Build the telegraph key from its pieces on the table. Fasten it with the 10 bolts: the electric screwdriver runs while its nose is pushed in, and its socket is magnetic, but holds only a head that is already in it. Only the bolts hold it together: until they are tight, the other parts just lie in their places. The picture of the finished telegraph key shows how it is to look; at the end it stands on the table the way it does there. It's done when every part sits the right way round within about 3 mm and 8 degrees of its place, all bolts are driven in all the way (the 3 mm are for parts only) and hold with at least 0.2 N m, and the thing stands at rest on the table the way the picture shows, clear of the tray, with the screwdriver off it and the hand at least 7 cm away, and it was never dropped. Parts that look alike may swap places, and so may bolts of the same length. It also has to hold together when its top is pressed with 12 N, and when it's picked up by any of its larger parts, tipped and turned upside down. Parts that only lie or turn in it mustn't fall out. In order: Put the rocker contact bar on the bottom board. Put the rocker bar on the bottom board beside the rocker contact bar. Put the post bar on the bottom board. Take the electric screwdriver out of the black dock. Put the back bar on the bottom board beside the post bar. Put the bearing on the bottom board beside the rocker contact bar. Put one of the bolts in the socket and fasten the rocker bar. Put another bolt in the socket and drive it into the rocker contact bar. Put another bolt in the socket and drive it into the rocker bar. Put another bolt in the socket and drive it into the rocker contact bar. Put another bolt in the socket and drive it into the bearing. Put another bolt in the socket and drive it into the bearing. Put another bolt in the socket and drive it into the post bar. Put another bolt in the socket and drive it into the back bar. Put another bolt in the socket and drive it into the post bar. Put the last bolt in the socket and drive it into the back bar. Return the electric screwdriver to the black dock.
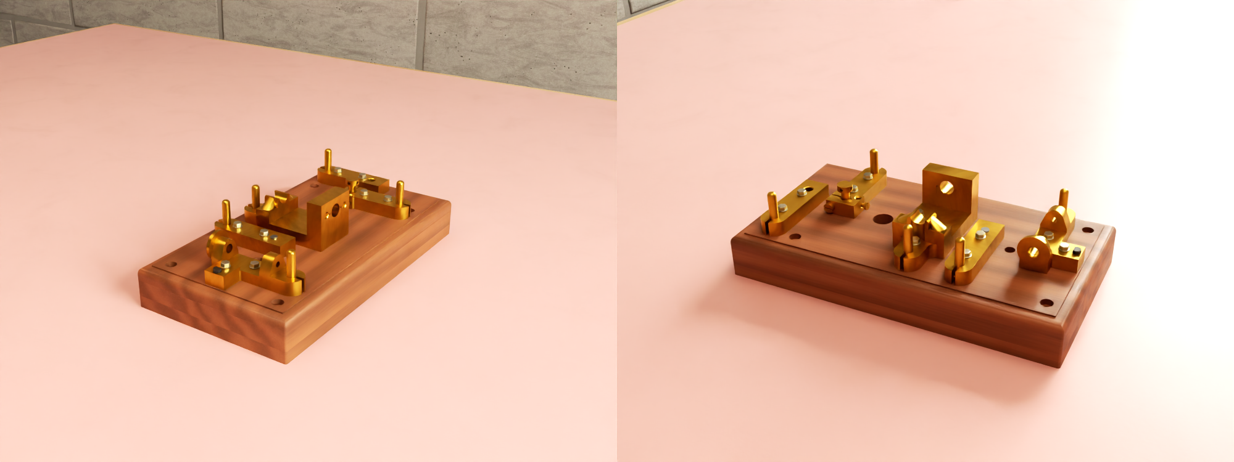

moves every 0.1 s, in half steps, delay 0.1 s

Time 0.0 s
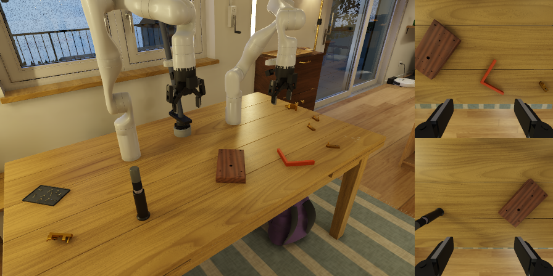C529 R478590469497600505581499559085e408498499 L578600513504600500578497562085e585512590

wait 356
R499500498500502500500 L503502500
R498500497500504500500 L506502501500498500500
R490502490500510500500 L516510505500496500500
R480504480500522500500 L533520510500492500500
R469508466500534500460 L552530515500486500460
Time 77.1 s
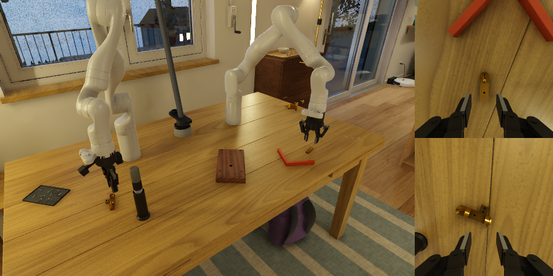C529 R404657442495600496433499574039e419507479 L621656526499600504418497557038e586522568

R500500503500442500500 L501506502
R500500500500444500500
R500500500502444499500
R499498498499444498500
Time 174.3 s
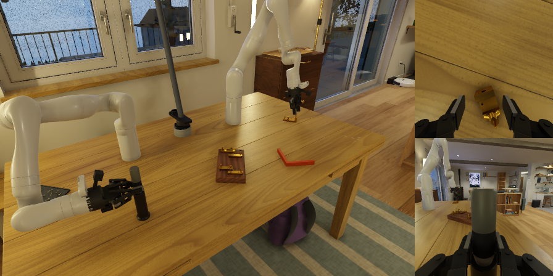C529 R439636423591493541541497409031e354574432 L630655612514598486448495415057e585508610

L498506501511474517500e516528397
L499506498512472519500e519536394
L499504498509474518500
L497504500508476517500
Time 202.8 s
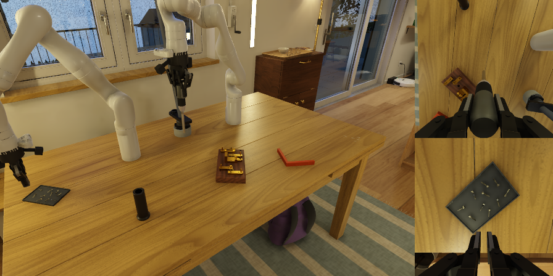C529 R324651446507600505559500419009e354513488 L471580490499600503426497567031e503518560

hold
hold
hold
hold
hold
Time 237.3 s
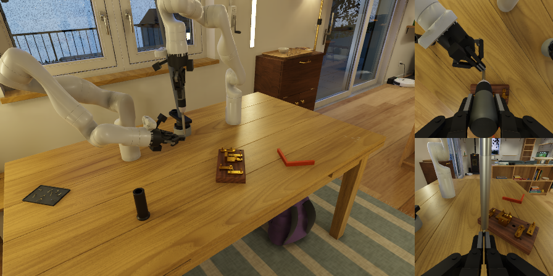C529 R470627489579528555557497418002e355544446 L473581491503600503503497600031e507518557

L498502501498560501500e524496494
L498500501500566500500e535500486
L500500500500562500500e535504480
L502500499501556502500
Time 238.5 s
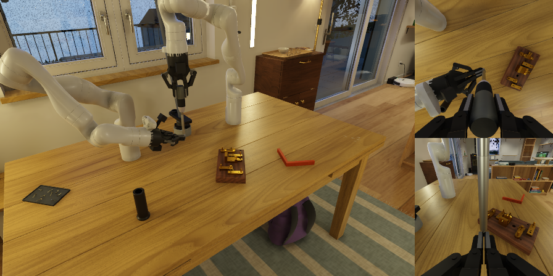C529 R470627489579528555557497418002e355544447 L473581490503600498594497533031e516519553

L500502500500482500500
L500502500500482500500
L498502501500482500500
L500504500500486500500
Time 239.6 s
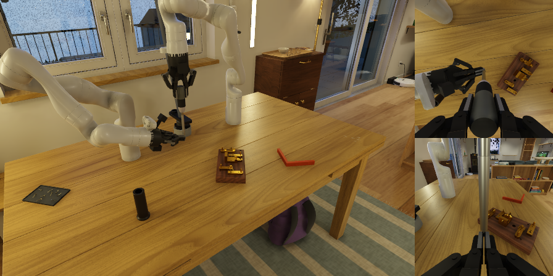C529 R471627489579528555557497418002e355544446 L474581490503600499587498549031e516519553

L504500505
L500500503
L494500499
L496500495
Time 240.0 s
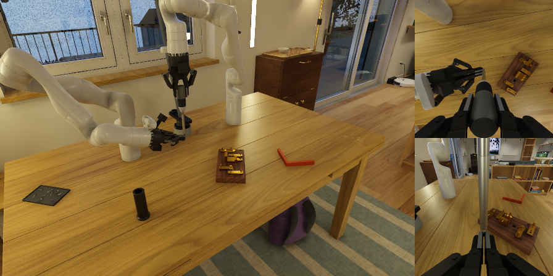C529 R471627490579528555557497418002e355544447 L474581491504600499587497549031e516518554

L501500494
hold
L503500500500492500500
L498500501499472498500
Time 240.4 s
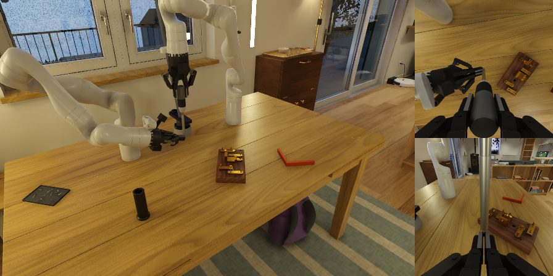C529 R471627489579528554557497418002e355544447 L474581490503600500587497549031e516519553

L498500501499452498500e483496511
L497500500500440500500e474494515
L500500500500436500500e468494520
L500500500500434500500e463496521
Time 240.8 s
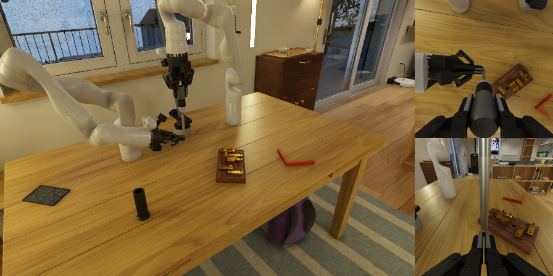C529 R470627489579528555557497418002e355544446 L473581490504600501563497578031e513518555

L500500500500432500500e462498522
L499500498500432500500e461500518
L499502498499434498500e462504517
L500502500499438498500
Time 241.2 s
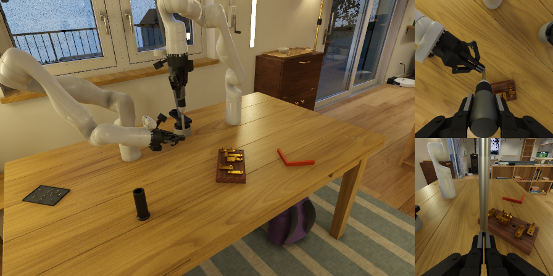C529 R470627489579528555557497418002e355544446 L472581491503600503517497598031e504518559

L502502499500442500500e483502508
L502500499500464500500
R500498500 L500500500500494500500
L498502501499514498500
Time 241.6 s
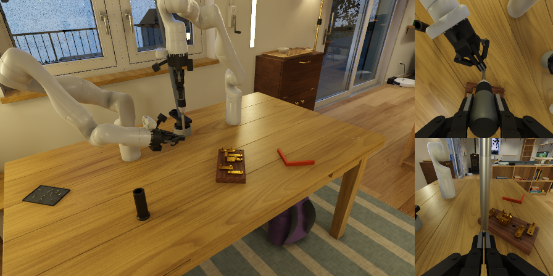C529 R471627489579528555557497418002e355544446 L472581491502600504484497599031e500519560

L500502500500518500500
L500502500500518500500
L503502500500518500500
L501502502500514500500
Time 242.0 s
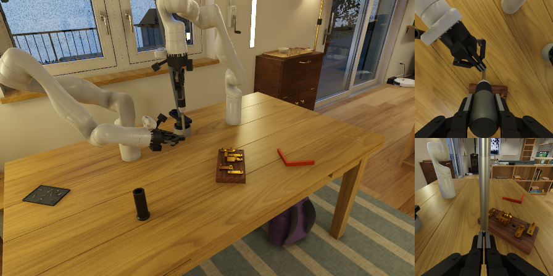C529 R471627489579528554557497418002e355544446 L472581491502600503497497600031e501519560

hold
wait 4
L500498500
L500494500
L500488500
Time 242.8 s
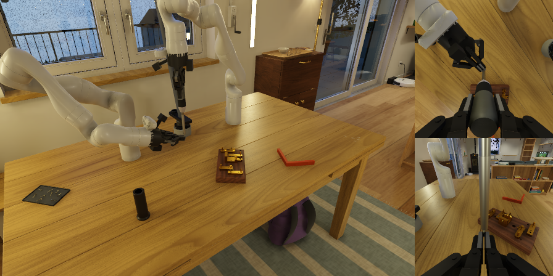C529 R471627490579528555557497418002e355544446 L472581491502600503501497600031e501518561

L500484500
L500482500
L500486500
L500492500
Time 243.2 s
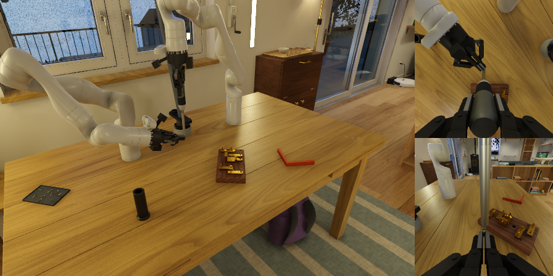C529 R471627489579527555557497418002e355544447 L472578491503600503501497600031e501519560

hold
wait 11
L500498500
hold
L500500500
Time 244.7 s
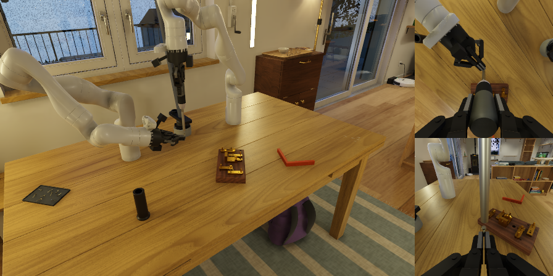C529 R471627489579527555557497418002e355544447 L472577491503600503501497600031e501519559

L500506500
L498510501
L497510502
L498508504
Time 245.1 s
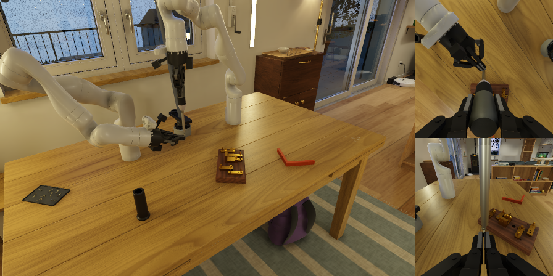C529 R471627489579527555557497418002e355544447 L472579491503600503501497600031e501519560

L500508500
L499506498
L500502500
hold
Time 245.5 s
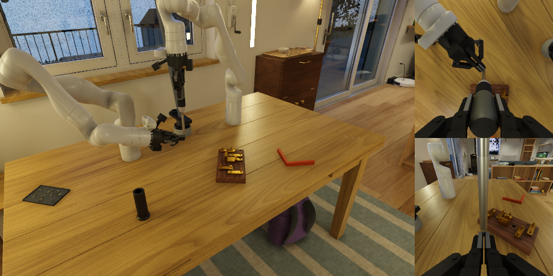C529 R470627489579528555557497418002e355544446 L472581491503600503501497600031e501518561

hold
hold
hold
hold
L500502500
L500504500
hold
L500502500
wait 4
L503502500
L506500501
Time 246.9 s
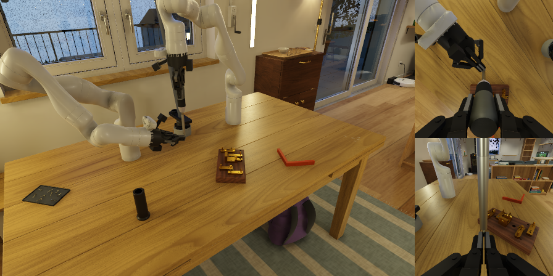C529 R471627489579528555557497418002e355544446 L472581491503600503501497600031e501518561

L501500502
L496500501
L496500498
L499500496
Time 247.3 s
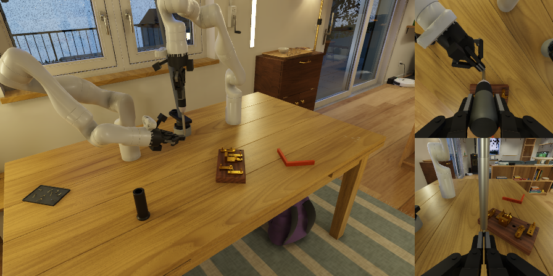C529 R471627490579528555557497418002e355544447 L472581491503600503501497600031e501518561

hold
L502498499498502501500
L498498501498522501500
L498498501498544501500
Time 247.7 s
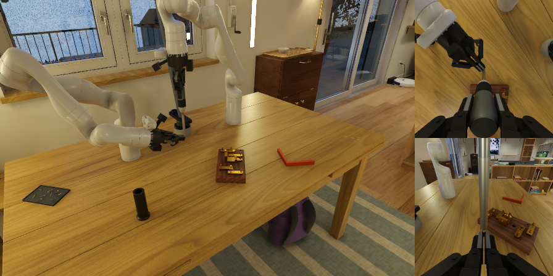C529 R471627489579528554557497418002e355544447 L472581491503600504502496600031e501519560

L498498501498558501500e524494494
L500496500498564501500e537494489
L502496499500566503500e542496482
L502496499500568503500e542500480
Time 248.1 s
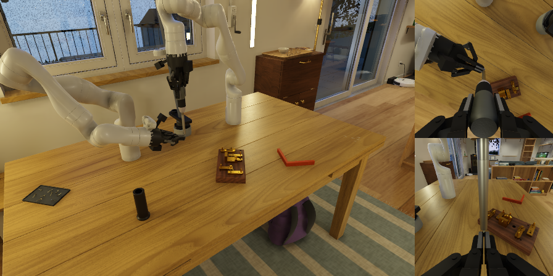C529 R470627489579527555557497418002e355544447 L473581491505600502540497591031e505518559

L499496498500568503500e541502478
L497496500498566501500e537506476
L499496498500564503500
L502496499500558503500
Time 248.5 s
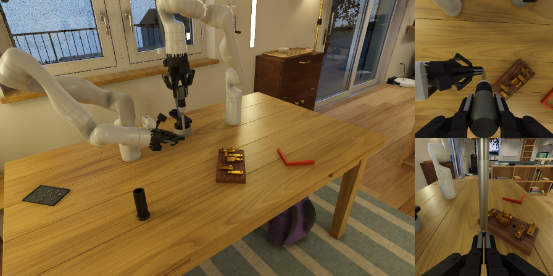C529 R470627489579527555557497418002e355544447 L473581491505600500580496560031e513519554

L499498498500544503500
L498498501498516501500
L496498501498492501500
L497498500498482501500
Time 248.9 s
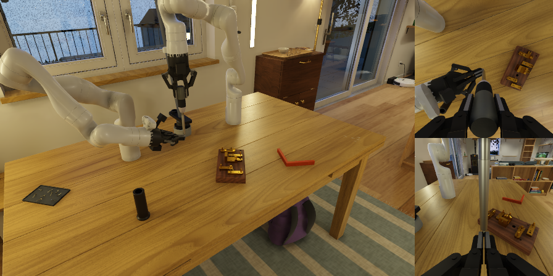C529 R470627489579527555557497418002e354544447 L474581490504600499594497533031e516519553

L497498500498482501500
L499498498500482503500
L499498498500484503500
hold
